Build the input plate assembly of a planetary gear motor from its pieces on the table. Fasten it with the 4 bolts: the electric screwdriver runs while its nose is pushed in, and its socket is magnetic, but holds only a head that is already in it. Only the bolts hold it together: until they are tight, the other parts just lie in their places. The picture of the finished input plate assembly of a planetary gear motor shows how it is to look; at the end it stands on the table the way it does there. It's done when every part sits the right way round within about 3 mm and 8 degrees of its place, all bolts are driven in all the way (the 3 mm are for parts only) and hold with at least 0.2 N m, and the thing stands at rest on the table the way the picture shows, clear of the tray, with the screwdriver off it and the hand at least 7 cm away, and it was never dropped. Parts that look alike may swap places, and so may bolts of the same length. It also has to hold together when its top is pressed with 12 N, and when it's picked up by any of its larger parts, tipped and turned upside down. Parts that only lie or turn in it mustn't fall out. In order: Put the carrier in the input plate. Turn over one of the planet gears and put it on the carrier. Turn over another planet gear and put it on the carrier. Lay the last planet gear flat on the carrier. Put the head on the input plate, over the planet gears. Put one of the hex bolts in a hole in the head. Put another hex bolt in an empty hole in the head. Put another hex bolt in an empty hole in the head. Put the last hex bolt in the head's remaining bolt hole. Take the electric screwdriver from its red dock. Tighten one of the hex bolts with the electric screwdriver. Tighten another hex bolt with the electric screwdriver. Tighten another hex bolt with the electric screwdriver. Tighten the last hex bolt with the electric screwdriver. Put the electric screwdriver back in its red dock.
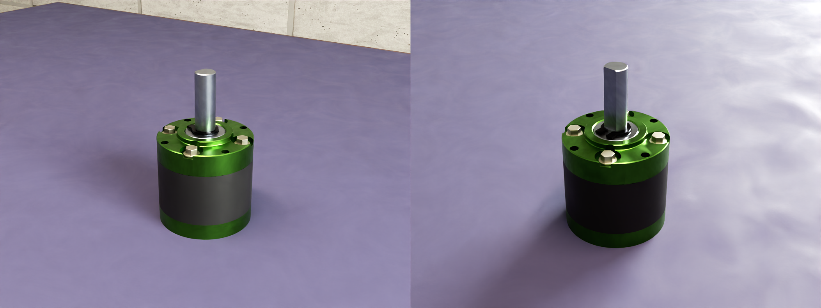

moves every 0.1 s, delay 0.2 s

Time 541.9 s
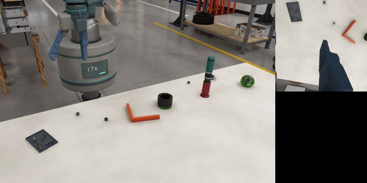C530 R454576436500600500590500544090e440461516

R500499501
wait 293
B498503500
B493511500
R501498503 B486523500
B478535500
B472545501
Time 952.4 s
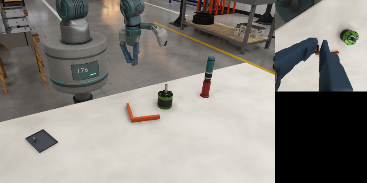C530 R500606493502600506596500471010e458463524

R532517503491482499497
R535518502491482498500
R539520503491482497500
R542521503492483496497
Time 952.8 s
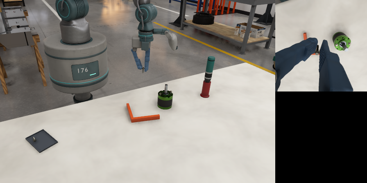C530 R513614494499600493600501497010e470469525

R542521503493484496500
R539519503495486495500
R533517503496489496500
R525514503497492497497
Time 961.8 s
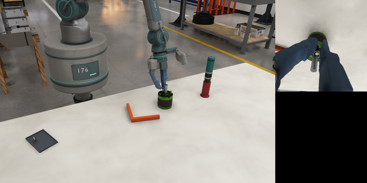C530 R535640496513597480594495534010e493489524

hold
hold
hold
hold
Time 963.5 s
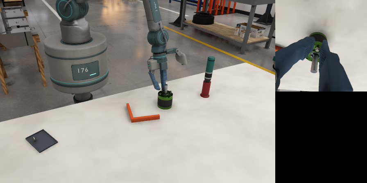C530 R535640496513597479594495534016e494489524

R500495502
R499492501
R498490501
R498489501
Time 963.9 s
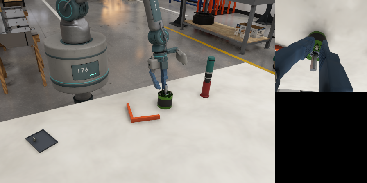C530 R536639496513597479594495534016e494489524

R499490501
hold
hold
hold
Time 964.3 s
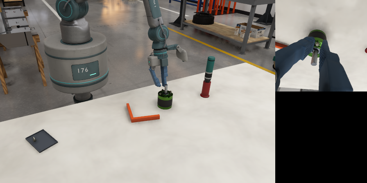C530 R535635496513597479594495534016e492486525

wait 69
R497498501
R492494500500499501500
R485491499500499502500
R472491497499498505500
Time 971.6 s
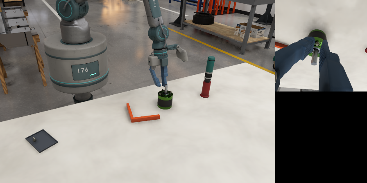C530 R535636496513597479594495534016e491486525

R460494496499496509529
R451497495499494512500
R446498493499494514500
R442498491499493516500
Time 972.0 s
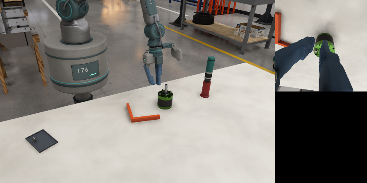C530 R525633495507598479593502538020e487482525

R442498489500493517500
R443498487502493518500
R444499485503494518500
R445499483504494518500
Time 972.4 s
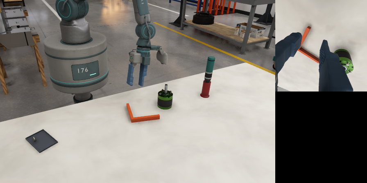C530 R503632492488597478586521547045e483480521

R447499481505495518500
R449499479506496517500
R449498478508497516500
R448498477509498516500
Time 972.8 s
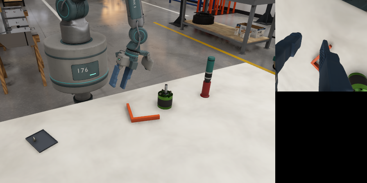C530 R481632486467593482574537556045e480481513

R448498476510499515500
R450499476512500513500
R452498475513500512500
R454499474513501510500
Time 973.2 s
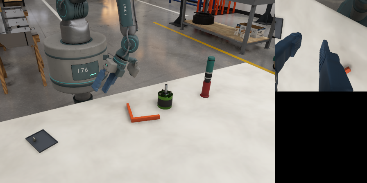C530 R460632477449586493564543564045e475486501

R455499472513502509500
R456500470513504507500
R456502469513504505500
R457503468513504503500
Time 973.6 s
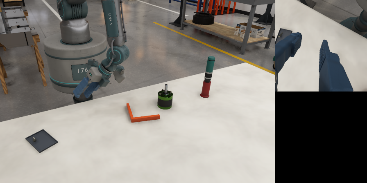C530 R441632467438578510559538571045e465492487

R458505467512504502500
R461507466511504500500
R464510465509504499500
R468512462507503498500
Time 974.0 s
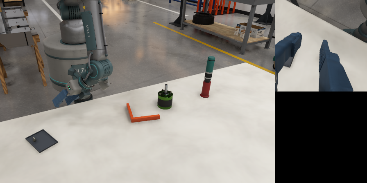C530 R424633454436572528562527574045e451501473

R471514461506502498500
R474515462504502497500
R476515465503502497500
R480513471501501498500
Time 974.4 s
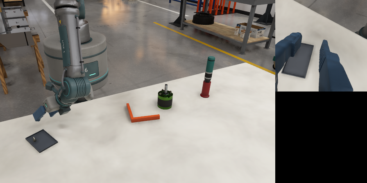C530 R410638439440570540567515573045e439513463

R484513477500500499500
R490512484499500499500
R494511491
R498506497
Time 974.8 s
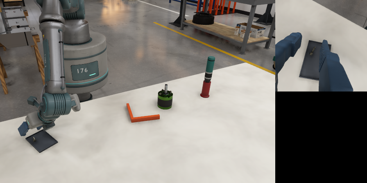C530 R401644426444570544569510572045e431525458

R499502500
hold
hold
hold
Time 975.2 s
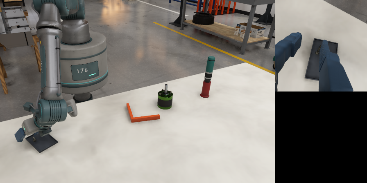C530 R399648424445571544569510572045e430529457

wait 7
R500499500
R498500496
R495501492
R492502491
R493503492
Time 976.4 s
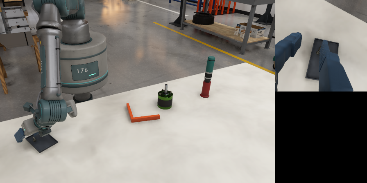C530 R399648423444571543569510572045e429529456

R495505495500499501500
R498506498
R499506499
R500505501
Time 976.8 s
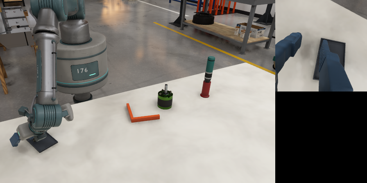C530 R396650419444571544569510572045e428534455

R502502502
R504499503
R505498503
R505498504
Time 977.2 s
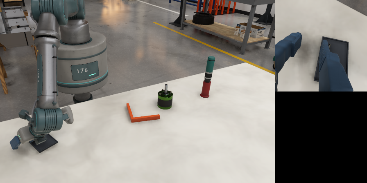C530 R396653419444570543568510572045e428536455

R504498504
R504498504
R504499504
R504499504
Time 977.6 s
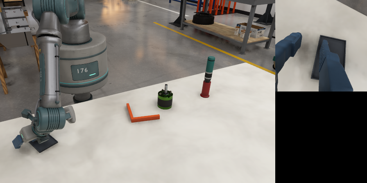C530 R398652420444570543568511572045e429535455

R504499505
R504499505
R504499506
R503498505
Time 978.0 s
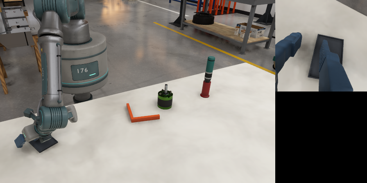C530 R399652421444570543568511572045e430535456

R502498503
hold
R499497500
R499495500
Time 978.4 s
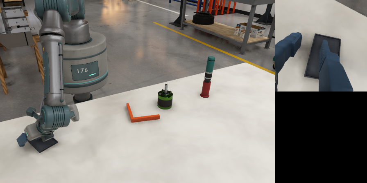C530 R401652423444570543568511572045e431534456

R499492500
R500490501
R500487501
R500487502
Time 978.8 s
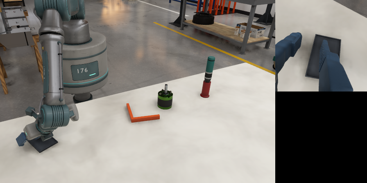C530 R400651422444570543568511572045e431533456

R501491501
R501495501
hold
hold
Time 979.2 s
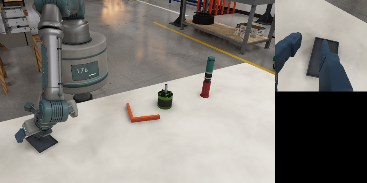C530 R400647422444570543568511572045e430529457

R500499501
hold
hold
hold
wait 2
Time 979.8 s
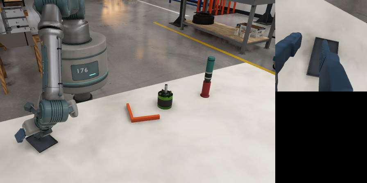C530 R400647422444570543568511572045e430529457

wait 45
R500495502501499501500
R500489504504497503500
R501487505507496504477
R502491506508495505500
R502496506508495505500
R502498507508495505500
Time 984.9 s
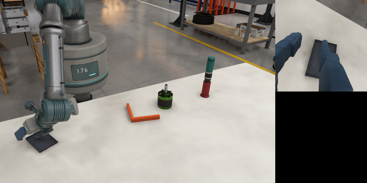C530 R400644423440566545566509575045e432529457

R501498508510495506500
R501499508513493507500
R501501507513492508500
R501502506511493507500
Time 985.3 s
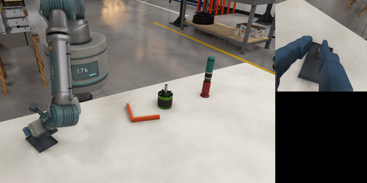C530 R401643425433556548560503580022e435535456

R500503504509494506500
R500503503508495505500
R500505503506496504500
R500508503
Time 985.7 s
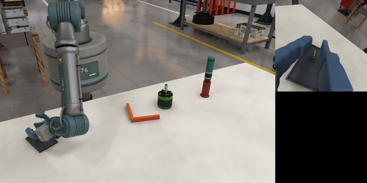C530 R401644427423542549551494586022e439544456

R500509502
hold
hold
hold
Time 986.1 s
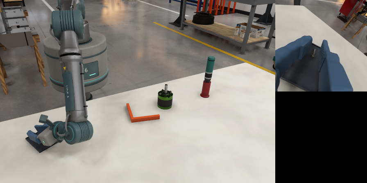C530 R401648428420536548549491587022e441551456

hold
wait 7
R500499502500500500493
R498502501
R497507500
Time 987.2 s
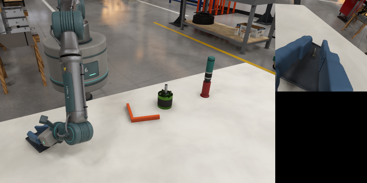C530 R401648428420537548549491587022e441551456

R497509500
R500509500
R501506501
R501505501
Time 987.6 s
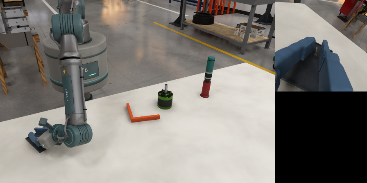C530 R400651427420536548549491587015e440554456

hold
hold
R500500502500500500500
hold
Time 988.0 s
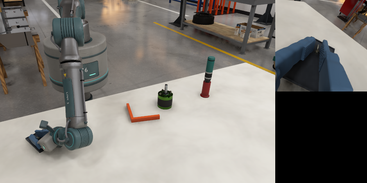C530 R400653427420536548549491587015e440557456

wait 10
R500500502500500500492
hold
hold
hold
hold
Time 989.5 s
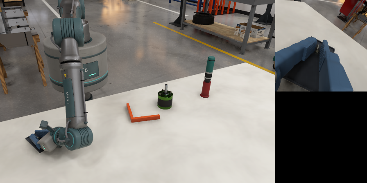C530 R400653427420536548549491587010e440557456

R500500502500500500497
hold
R500498501500500500497
R500497501500500500497
R500495502500500500497
R500493502500500500497
R500491502499500500497
